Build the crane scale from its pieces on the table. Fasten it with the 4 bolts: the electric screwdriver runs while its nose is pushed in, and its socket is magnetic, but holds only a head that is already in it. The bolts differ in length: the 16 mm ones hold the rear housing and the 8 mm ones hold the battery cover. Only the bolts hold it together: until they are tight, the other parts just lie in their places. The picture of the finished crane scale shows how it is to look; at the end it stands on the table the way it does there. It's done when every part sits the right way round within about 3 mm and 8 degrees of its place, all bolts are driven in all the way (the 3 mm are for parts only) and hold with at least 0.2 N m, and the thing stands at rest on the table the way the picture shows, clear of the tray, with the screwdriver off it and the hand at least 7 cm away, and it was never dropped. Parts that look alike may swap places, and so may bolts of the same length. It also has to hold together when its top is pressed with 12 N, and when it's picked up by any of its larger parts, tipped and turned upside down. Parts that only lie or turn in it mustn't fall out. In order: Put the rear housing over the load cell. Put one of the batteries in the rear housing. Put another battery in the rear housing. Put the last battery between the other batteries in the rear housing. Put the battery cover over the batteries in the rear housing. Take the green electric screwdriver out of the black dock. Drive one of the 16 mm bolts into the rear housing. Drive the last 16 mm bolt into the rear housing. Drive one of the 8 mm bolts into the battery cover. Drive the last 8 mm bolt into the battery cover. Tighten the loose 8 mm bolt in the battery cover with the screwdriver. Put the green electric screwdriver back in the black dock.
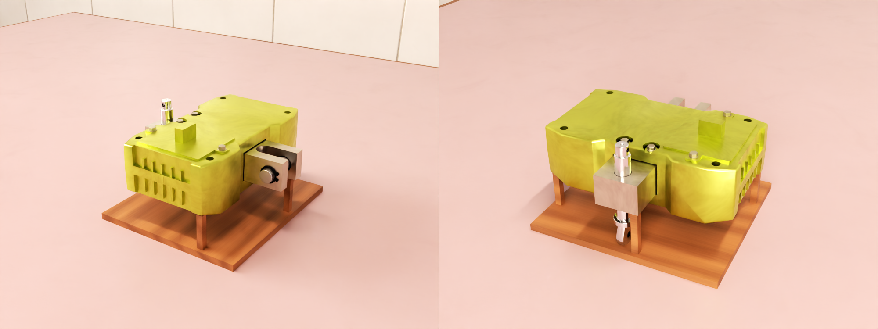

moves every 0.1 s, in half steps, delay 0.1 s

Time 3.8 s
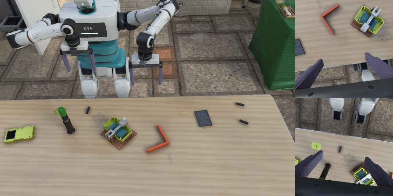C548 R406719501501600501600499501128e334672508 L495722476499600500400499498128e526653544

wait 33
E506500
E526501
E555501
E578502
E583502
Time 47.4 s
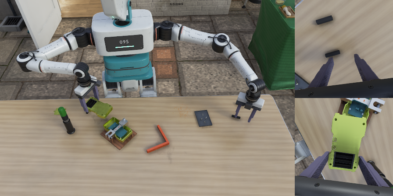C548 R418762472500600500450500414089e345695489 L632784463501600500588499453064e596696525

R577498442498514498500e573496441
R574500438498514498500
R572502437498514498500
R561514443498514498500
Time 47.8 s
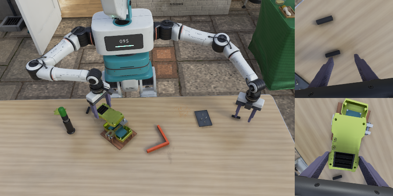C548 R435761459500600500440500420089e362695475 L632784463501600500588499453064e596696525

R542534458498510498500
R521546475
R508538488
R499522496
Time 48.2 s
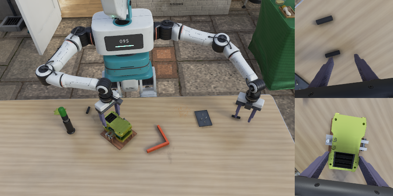C548 R446768450500600500435500424089e373699469 L632784463501600500588499453064e596696525

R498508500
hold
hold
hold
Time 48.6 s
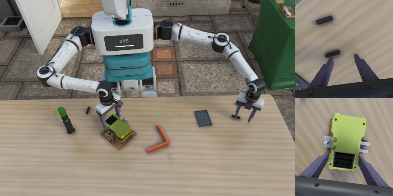C548 R446771450500600499435500424089e373700469 L632784463501600500588499453064e596696525

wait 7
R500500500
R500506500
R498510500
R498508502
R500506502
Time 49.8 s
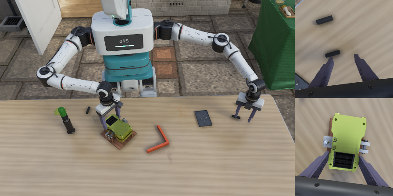C548 R445772450500600500435500424089e373701470 L632784463501600500588499453064e596696525

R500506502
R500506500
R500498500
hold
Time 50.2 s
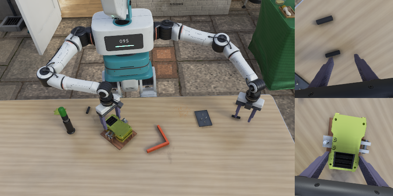C548 R445773450500600499435499424089e373701470 L632784463501600500588499453064e596696525

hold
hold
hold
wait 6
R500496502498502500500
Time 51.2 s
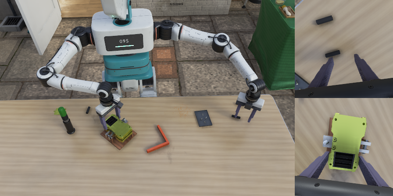C548 R445773450500600500435500424089e373701470 L632784463501600500588499453064e596696525

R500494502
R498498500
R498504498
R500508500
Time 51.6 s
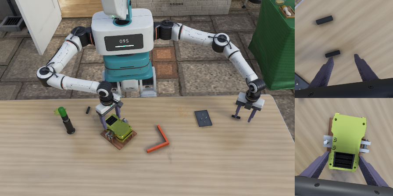C548 R445773451500600499434499425089e373701470 L632784463501600500588499453064e596696525

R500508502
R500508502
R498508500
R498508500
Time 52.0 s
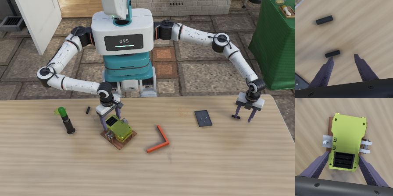C548 R445775451500600499434499425089e373702470 L632784463501600500588499453064e596696525

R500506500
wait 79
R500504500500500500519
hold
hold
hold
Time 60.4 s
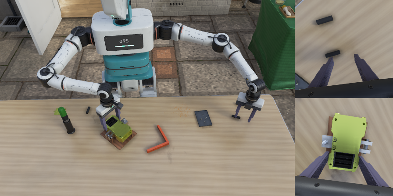C548 R445776451500600499434499425089e373702470 L632784463501600500588499453064e596696525

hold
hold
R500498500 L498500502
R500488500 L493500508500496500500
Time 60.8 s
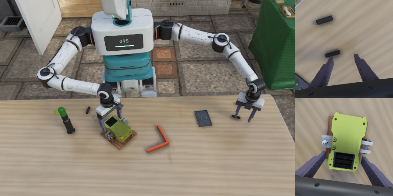C548 R445776451500600499434499425108e373703470 L632784463501600500588499453064e596696525

R500474500 L485502518500492500500
R496452499 L470500533500486500500
R487432499 L460500544500484500500
R467422501 L465498536500486500500
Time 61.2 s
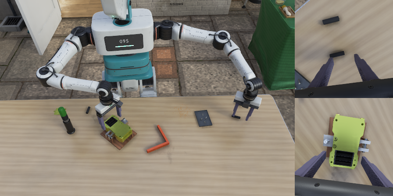C548 R445770451500600499434499425108e372700470 L629784467501600500591499458064e598694532

R445422502 L476498522500490502500
R431428503502500500500 L488500509500494502500
R425436504
R423438505
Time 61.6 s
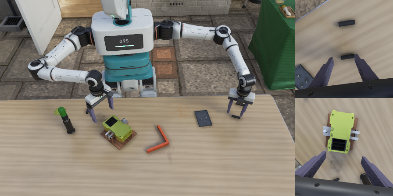C548 R434753451500600498434499425108e363692474 L623784473501600500594499466064e600693540

R425436504
R425434504 L498500500
R428434506
R431442505
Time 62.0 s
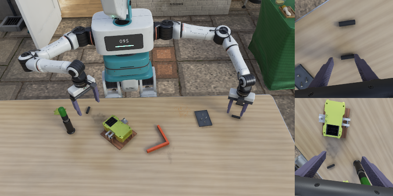C548 R417739452501600499434499425108e350687484 L623784473501600500594499466064e600694540

R442450505
R458466503
R474480502
R488492501
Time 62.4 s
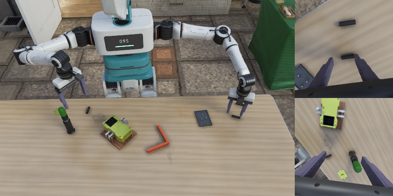C548 R404728453501600499434499425108e344684491 L623784473501600500594499466064e600694540

hold
R500500500
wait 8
L502500500
L508502498
